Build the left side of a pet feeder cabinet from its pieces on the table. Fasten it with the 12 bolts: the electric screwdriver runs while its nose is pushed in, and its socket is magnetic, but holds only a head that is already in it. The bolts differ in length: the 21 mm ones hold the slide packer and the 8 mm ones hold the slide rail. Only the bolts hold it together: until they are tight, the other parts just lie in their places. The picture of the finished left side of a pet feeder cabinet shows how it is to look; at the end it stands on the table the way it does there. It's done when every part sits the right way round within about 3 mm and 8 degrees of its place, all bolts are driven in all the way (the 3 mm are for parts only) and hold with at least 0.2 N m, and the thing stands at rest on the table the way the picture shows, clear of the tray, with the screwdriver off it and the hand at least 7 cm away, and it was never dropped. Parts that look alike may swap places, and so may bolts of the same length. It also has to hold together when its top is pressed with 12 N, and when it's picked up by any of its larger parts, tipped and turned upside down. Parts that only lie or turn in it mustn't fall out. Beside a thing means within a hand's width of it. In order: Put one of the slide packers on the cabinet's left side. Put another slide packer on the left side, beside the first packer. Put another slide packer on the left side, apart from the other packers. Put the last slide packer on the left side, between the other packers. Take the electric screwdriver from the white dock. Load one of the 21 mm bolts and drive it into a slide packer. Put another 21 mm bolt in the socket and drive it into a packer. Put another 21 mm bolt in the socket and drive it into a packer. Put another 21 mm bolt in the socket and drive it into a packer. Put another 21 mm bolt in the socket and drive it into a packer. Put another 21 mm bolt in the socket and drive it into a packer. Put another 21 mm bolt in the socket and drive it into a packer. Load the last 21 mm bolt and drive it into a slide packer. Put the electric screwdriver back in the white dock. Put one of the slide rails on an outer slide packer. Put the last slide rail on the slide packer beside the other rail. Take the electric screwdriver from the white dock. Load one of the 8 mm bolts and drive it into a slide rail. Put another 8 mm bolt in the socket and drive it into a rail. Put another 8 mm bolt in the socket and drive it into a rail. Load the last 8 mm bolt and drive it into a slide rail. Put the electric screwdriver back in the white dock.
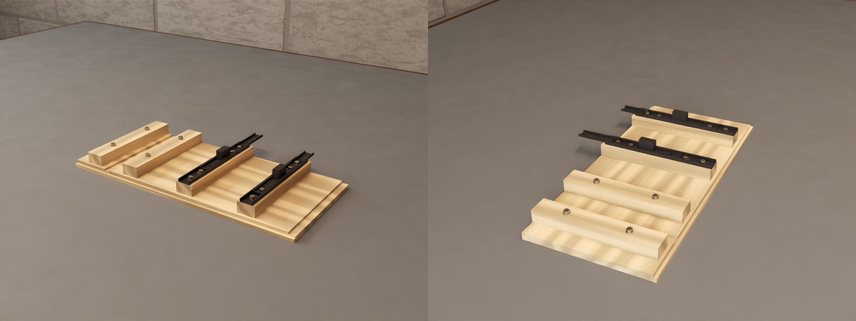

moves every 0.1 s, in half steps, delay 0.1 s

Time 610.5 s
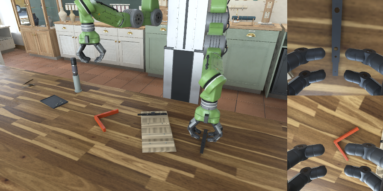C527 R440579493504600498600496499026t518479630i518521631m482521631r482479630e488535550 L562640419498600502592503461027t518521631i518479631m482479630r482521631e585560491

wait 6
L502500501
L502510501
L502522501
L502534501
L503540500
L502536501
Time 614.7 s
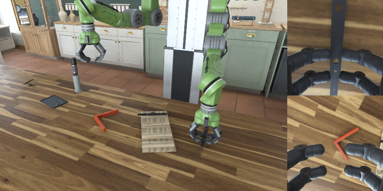C527 R440579493504600498600496499026t518479630i518521631m482521631r482479630e488535550 L562643418498600501592502461011t518514628i518488628m482486628r482513628e585560491

hold
L500498500
hold
Li500504498
hold
hold
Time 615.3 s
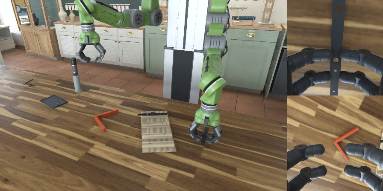C527 R440579493504600498600496499026t518479630i518521631m482521631r482479630e488535550 L562642418498600502592503461009t518514628i518488628m482487628r482513628e585560491

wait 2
Lr500493497
R503500502498502499500 L499496504502498501500
R508500499497508495500 L494492508503494505500
R515500497494518488500 L486488514506488512500m500506498
R525502491493530477500e488504499 L475480526511478521500
R533504490490542467500e486506499 L465472531517470526500
R536504487491548463500e486506502 L460468535520468529500t500498500e509492502
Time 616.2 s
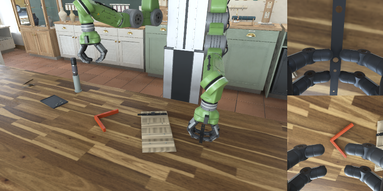C527 R443579492512599493598487487026t518479630i518521631m482521631r482479630e487536550 L559640421489599505595512470009t518513628i518489627m482486628r482513628e586559492

R540506485494548459500e488510503 L457468535524466531500
R542506485495548458500e488514503 L456468539526466531500
R542504485499548456500e489514504 L456464536530466529500i500503499e507488501
R541508487503546454500e489514504 L457466538532468528500i500502500
R540508485504544452500 L457468538533468529500t500498498i500502500r500495497
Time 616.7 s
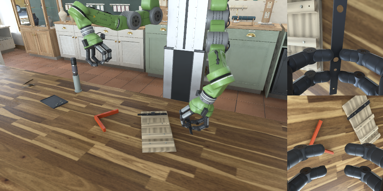C527 R454581488539589478574455450026t518479630i518521631m482521631r482479630e485538551 L546631430462591518592538504007t518513629i518490626m482487628r482513629e588556493

R540504485506542451500e492508504 L457466538536468529500
R541508487510540449500 L456468539537470527500
R541506487513538449500 L455466538539474525500r500494497
R541508487515536448500 L455468538541474525500m500504498
R542508485518532448500e497514500 L455468538543476523500t500499499
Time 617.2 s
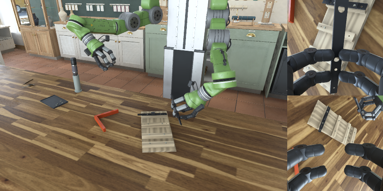C527 R466582483565566464521438425026t518479630i518521631m482521631r482479630e483540553 L532621441434569530574551544005t518512628i518491626m482488628r482513629e590553494

R542508485519530446500e497524498 L456470539544478522500
R544508486521526445500 L456468539545480523500
R544506486522524443500e497516495 L455468538545482523500e496506499
R542506485523520445500e498524493 L455470538547484522500e495518503
R541508484526516444500e499534492 L455470538547486522500
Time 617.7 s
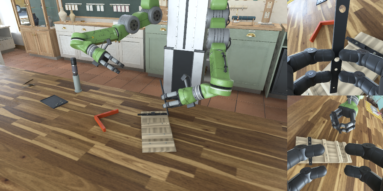C527 R478583478581538456474456414026t518479630i518521631m482521631r482479630e483545552 L520612450417541538554539575005t518512628i518491626m482488628r482513629e589554495

R544508483527512443500e499534489 L455470538548488520500e491522505
R544508483526510444500e502534491 L455470538548492520500
R544506483522508453500 L456472539548494520500
R546506483516504464500e512526494 L460472535542496518500e488518506
R550504481510502477500 L470480528533498513500
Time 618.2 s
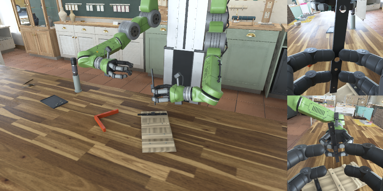C527 R489584473588509453454493412026t518479630i518521631m482521631r482479630e484553550 L507603460410510541542512590005t518512628i518491626m482488628r482513629e586559497

R555500479504500488500 L482486519523500510500
R553496478 L493490509
R547500479
R535498484
R522498492
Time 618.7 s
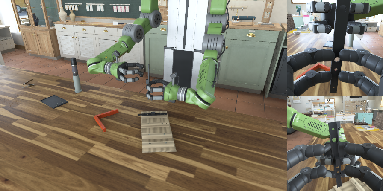C527 R501584468588503454454500411026t518479630i518521631m482521631r482479630e489555550 L504600463409499542542502591005t518512628i518491626m482488628r482513629e585560498

hold
R502498501
hold
hold
hold
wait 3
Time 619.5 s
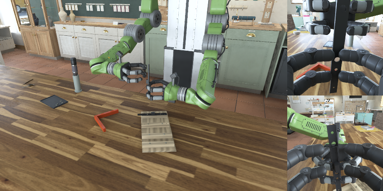C527 R503584466588503453453499412026t518479630i518521631m482521631r482479630e490555550 L504600463409499542542502591005t518512628i518491626m482488628r482513629e585560498

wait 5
R504500501
R508500499499500502500
R515502497495502503500
R522502495492502504500
R525504494492502504500
R522502495493502505500
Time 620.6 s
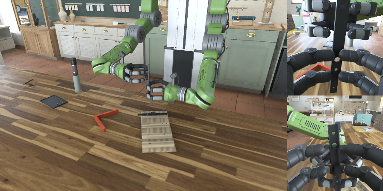C527 R507585465588503452452495412026t518479630i518521631m482521631r482479630e492556551 L504600463409499542542502591005t518512628i518491626m482488628r482513629e585560498

R518502494
R514500496
R511500496
R508498499
R507498501
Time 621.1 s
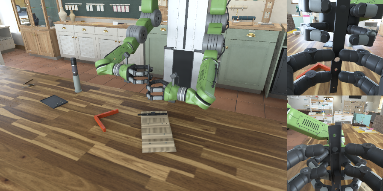C527 R511586463588504452452492413026t518479630i518521631m482521631r482479630e494557552 L504600463409499542542502591005t518512628i518491626m482488628r482513629e585560498

hold
R502500501
Rt500503500i500498500m500498500r500502500
Rt500502500i500498499m500498499r500502499
Rt500504499i500494498m500495498r500505498
Rt500506498i500491496m500491496r500508496
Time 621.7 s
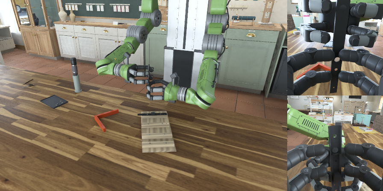C527 R511586463588504452452493413023t518481630i518520631m482520630r482480630e494557552 L504600463409499542542502591005t518512628i518491626m482488628r482513629e585560498

Rt500506497i500491496m500491496r500509496
Rt500505498i500493497m500492497r500508497
Rt500504498i500494497
Rt500504499i500494498
hold
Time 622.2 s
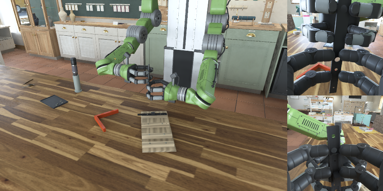C527 R511586463587504452452493413011t518486629i518513628m482513628r482487628e494557552 L504600463409499542542502591005t518512628i518492626m482488628r482513629e585560498

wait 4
Ri500494497
Lt500501500i500499501m500502499r500496498
Lt500505502i500493503m500497501r500502500
Lt500509502i500487504m500491502r500508501
Lt500510503i500486504m500490503r500510502
Rm500496498 Lt500510502i500491502m500492502
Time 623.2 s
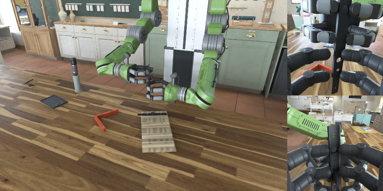C527 R511586463587504452452493413008t518487629i518511628m482513628r482487627e494557552 L504600463409499542542502591023t518520630i518481630m482481630r482519630e585560498

Rm500495498 Lt500505501
Rt500504499i500495499m500494499r500506499 Lt500501500
Ri500496500 Lt500499500
Rt500504500i500496500r500504500
Ri500497500m500496499r500504500
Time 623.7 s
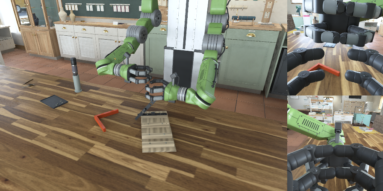C527 R511586463588504452452493413000t518492627i518505626m482506627r482494626e494557552 L504600463409499542542502591031t518524631i518477630m482477630r482523631e585560498

Rr500504499
Rt500502499
hold
Rt500495502i500507503m500506503r500494503
hold
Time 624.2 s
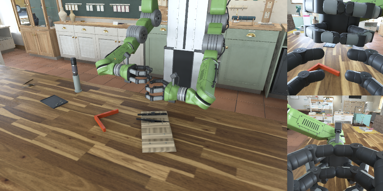C527 R511586463588504452452493413000t518492628i518505627m482506628r482494627e494557552 L504600463409499542542502591030t518523631i518477630m482477630r482523631e585560498

Rt500496502i500507503
Ri500503502
hold
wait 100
R498498503t500497500i500504500m500504500r500496500 L504498501
R489498507t500491500i500509500m500509500r500490500 L512498497
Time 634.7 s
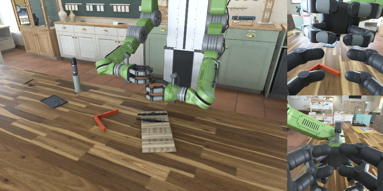C527 R511586463588504452452493413010t518487631i518513631m482513630r482487630e494557552 L504600463409499542542502591030t518523631i518477630m482477630r482523631e585560498

R479498514t500490500i500510500m500510500r500490500 L523498490e508508496
R463498521 L539500483
R449498529 L553500475
R442496531 L559498473
R446498529 L555498475
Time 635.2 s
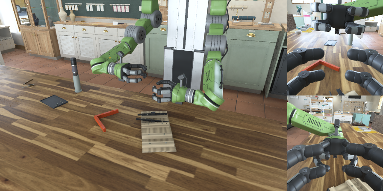C527 R500585469587504451452493413030t518477630i518523631m482523630r482478630e490557552 L514600458409499542542502591030t518523631i518477630m482477630r482523631e589560495

R460498522 L543498481
R476498514 L527498488
R491498508 L512498497
L504498501
hold
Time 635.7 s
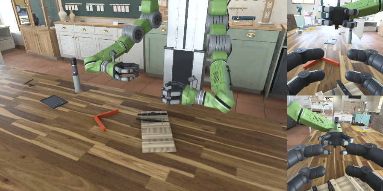C527 R494585472587504452452493413030t518477631i518523631m482523630r482478630e488556552 L521600455409499542542502591030t518523631i518477630m482477630r482523631e591560492

R500498503
hold
Lt500504505i500495505m500495505r500505505
Lt500519514i500480514m500480514r500519514
Lt500536516i500462516m500462516r500537516
Lt500538510i500458510m500458510r500542510
Lt500531502i500473503m500473503r500527503
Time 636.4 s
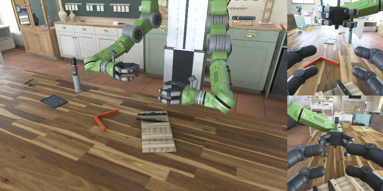C527 R494585472587504452452493413030t518477631i518523631m482523630r482478630e487556552 L521600455409499542542502591086t518551647i518449647m482449647r482551647e591560492

Li500484499m500484499r500516499
Lr500506499
Lr500503499
hold
R499500502498500503500t500502500i500498500m500498500r500501500 L500500503500500497500t500495500i500505500m500505500r500496500
R492502504494500511500 L496504505497500490500r500495500
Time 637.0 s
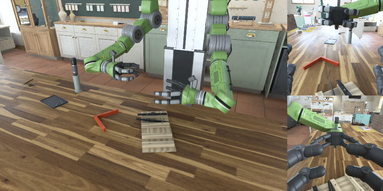C527 R494585472587504452452493413030t518477631i518523631m482523630r482478630e487556552 L521600455409499542542502591126t518574647i518426647m482426647r482574647e591560492

R483504509490498523500 L489510507493498479500t500492500i500508500m500508500r500492500
R469506516483496538500 L481516511490496467500t500490499i500511499m500511499r500489499
R460508519478494551500 L474522513489496456500t500491499i500511499m500511499r500490499
R454510522475490557500 L470526515487494449500t500493500i500511500m500511500r500489500
R453510521474486559500 L470528515484492446500t500495500i500512500m500512500r500488500
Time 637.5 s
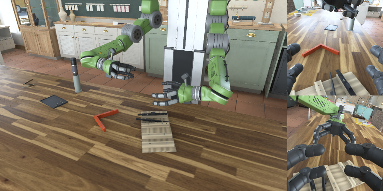C527 R487588475585523452461467414026t518479630i518521631m482521630r482478630e486555554 L516606456412526539540497592102t518559646i518442646m482442646r482559647e590559502

R451512520476482560500 L470528515484490446500t500494500i500513500m500513500r500488500
R454512520477478558500 L469528514483488448500t500493500i500512500m500512500r500488500
R454512520480474558500 L470530515483488448500t500492500i500512500m500512500r500488500e487500536
R454512520480472558500e497496498 L470530515483486448500t500492500i500512500m500512500r500488500
R454512520483470558500 L469530516480484448500t500492500i500512500m500512500r500488500
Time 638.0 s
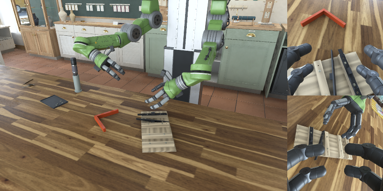C527 R475592480574552458497440420026t518479631i518521631m482521630r482478630e485555554 L510615459429565527530494595077t518550647i518458647m482458647r482543647e588558510

R455512521484466556500 L468528515478484450500t500491500i500512500m500512500r500488500
R457516519486462553500 L471534518480486454500t500491500i500512500m500512500r500488500
R457514519489460553500 L474532513483488461500t500488500i500512500m500512500r500488500
R457514519493458551500 L484536508485490473500t500488500i500512500m500512500r500488500
R457514519496456550500 L493538505490494484500t500488500i500511500m500511500r500489500
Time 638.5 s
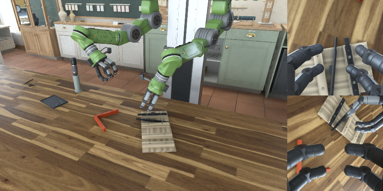C527 R462597485554578469550441437026t518479631i518521631m482521630r482478630e485556553 L504625461460591507517500599044t518536647i518476647m482476647r482525647e581556513

R458514518497454549500e505504491 L500540503t500487500i500505500m500505500r500494500
R460514519501452547500 L502538504t500487500i500504500m500504500r500496500
R460514519504452547500e508506493 L503532502500500500500t500499499i500503499m500503499r500497499
R458516518507452543500 L504524501t500497498i500509497m500509497r500491497
R461514517509452540500 L503514500t500493497i500514495m500514495r500486495
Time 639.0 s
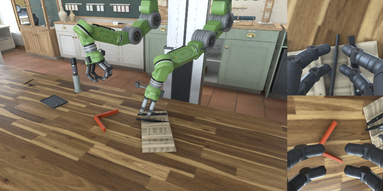C527 R448602490523596486592474471026t518479631i518521631m482521630r482478630e487559551 L503636462467594502514503599017t518519646i518487646m482487646r482514646e578558513

R465512516511458534500 Lt500489496i500516493m500516493r500484493
R476508511509468525500 Li500511495m500511495r500489495
R485504509506480515500 Lt500496499i500505498
Lm500509496r500491496
R500500503
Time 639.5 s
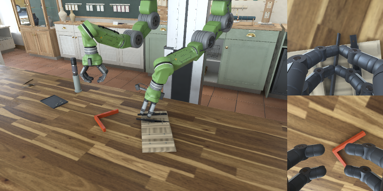C527 R440605493504600497600496499026t518479631i518521631m482521630r482478630e488563550 L503637462467594502514503599000t518511644i518499642m482494644r482506644e578559513

Lt500503503i500488505m500492503r500508503
Lt500502503
hold
Lr500503501
Li500498500
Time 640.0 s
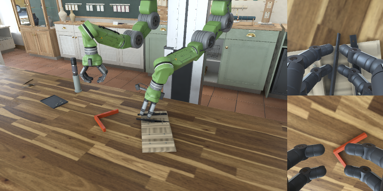C527 R440605493504600498600496499026t518479631i518521631m482521630r482478630e488563550 L503637462467594502514503599009t518513647i518488646m482488646r482512646e578559513

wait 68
L502500501
L500504503
L500506503
L500508503
L502508501500498500500
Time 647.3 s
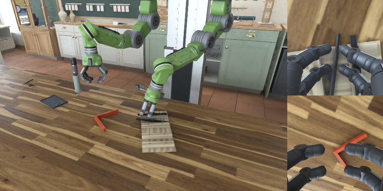C527 R440605493504600497600496499026t518479631i518521631m482521630r482478630e488563550 L503638462467594502514503599011t518513647i518486647m482487647r482513647e578559513

L503510502
L503510502
L502510501
L502508501
L502508501
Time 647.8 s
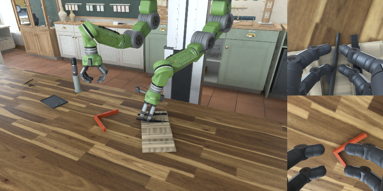C527 R440605493504600497600496499026t518479631i518521631m482521630r482478630e488563550 L503641462467594502513503599011t518513647i518486647m482487647r482513647e578560512

L502508501
L500508500
L502506501
L502502501
hold
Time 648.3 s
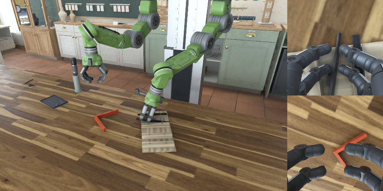C527 R440605493504600497600496499026t518479631i518521631m482521630r482478630e488563550 L503643462467594502513503599011t518513647i518486647m482487647r482513647e577560512

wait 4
Lt500498500i500501500m500502500r500498500
Lt500497499i500502499m500502499r500497499
Lt500493498i500509497m500509497r500491497
Lt500489496i500515494m500515494r500485494
Lt500488494i500518492m500518492r500482492
Lt500503502i500497503m500498502r500502502
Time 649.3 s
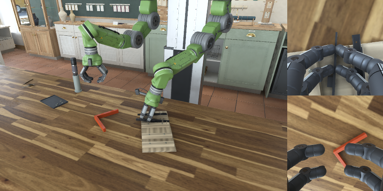C527 R440605493504600497600496499026t518479631i518521631m482521630r482478630e488563550 L503643462467594502513503599000t518506645i518494644m482492645r482507645e577560512

Lt500502502i500496503m500496502r500504502
Lt500498501i500500502
Lt500496500i500504500
Lt500497499i500505498m500506498r500494498
Lt500493497i500511495m500513495r500486495
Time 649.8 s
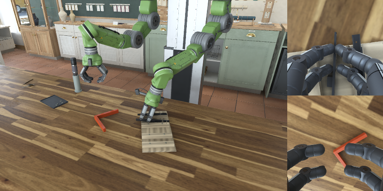C527 R440605493504600497600496499026t518479631i518521631m482521630r482478630e488563550 L503643462467594502513503599000t518506647i518493647m482490646r482510646e577560512

Lt500488494i500518491m500520491r500480491
Lt500487493i500519490m500520490r500480490
hold
Lm500519491
hold
L502498501
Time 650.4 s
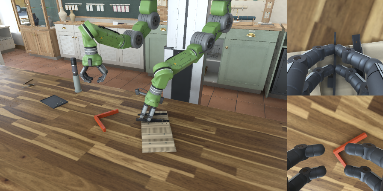C527 R440605493504600497600496499026t518479631i518521631m482521630r482478630e488563550 L503643462467594502513503599000t518505646i518494646m482492646r482507646e577560512

L502496501
L502492501
L502488501
L502482501
L502476501
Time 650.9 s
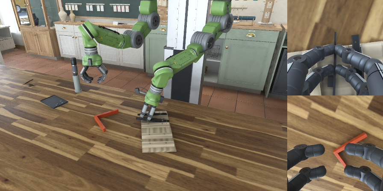C527 R440605493504600497600496499026t518479631i518521631m482521630r482478630e488563550 L503641462467594502513503599000t518505646i518494646m482492646r482507646e578560512

L502474501
L503478502
L503486502
hold
hold
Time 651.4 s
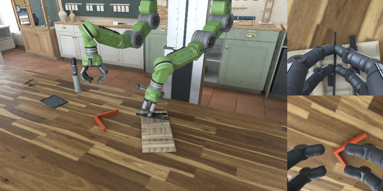C527 R440605493504600497600496499026t518479631i518521631m482521630r482478630e488563550 L503637462467594501513503599000t518505646i518494646m482492646r482507646e578559513

hold
hold
hold
hold
hold
hold
hold
hold
hold
hold
L502498501
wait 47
L502496501
L502494501
L504490498
L512486494
